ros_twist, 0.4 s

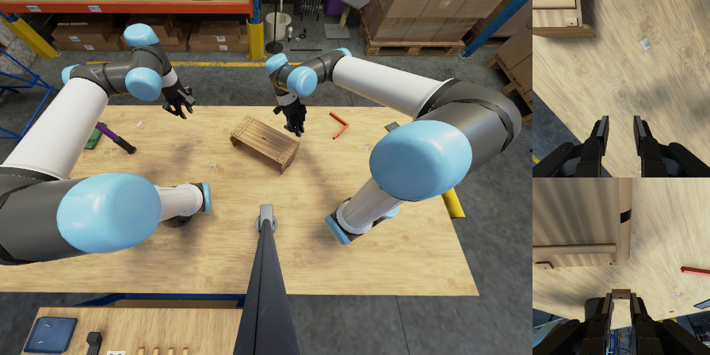R 384 -141 197, -27 -41 -87, 82 -57 1, 21. L 427 341 259, 1 0 -100, -84 54 -1, 30. Camera -103 0 839, 38 0 -93, 1 -100 0

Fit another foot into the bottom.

right_twist: {linear: {x: -0.010, y: 0.062, z: -0.054}, angular: {x: 0.00, y: 0.01, z: 0.07}}
right_gripper: {position: 0.000}
left_twist: {linear: {x: 0.000, y: 0.000, z: 0.000}, angular: {x: 0.00, y: 0.00, z: 0.00}}
left_gripper: {position: 0.030}
